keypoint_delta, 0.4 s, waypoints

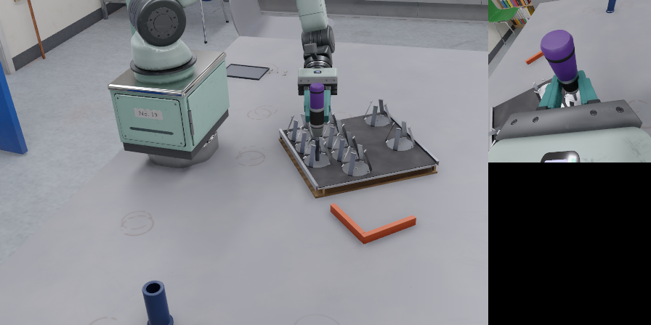R 125 661 1263, -11 49 -86, -99 0 12, 33. Camera 812, -4 52 85, 100 7 0

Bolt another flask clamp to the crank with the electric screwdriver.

R500498499468502504532502496
